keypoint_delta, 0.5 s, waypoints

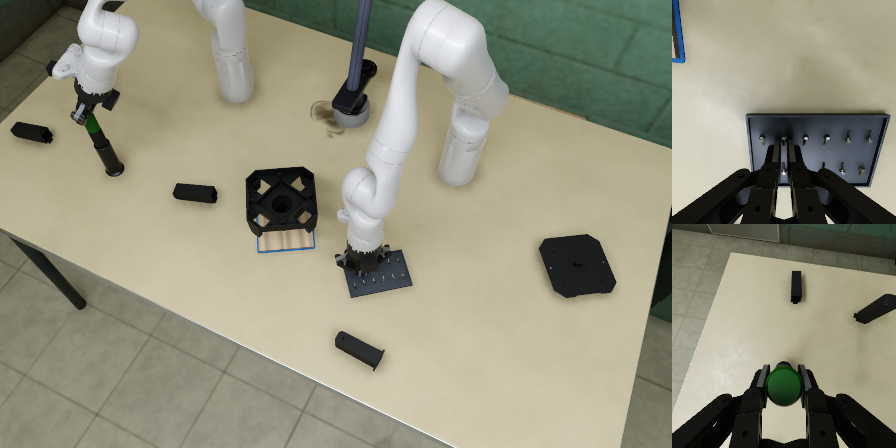R -569 1007 912, -48 86 14, 27 0 96, 31. L 66 1199 610, 0 100 0, 98 0 22, 6. Camera 1987, 0 85 52, 100 -1 0

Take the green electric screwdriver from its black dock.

R501500500508499530491499470 L500500500493501499506501501
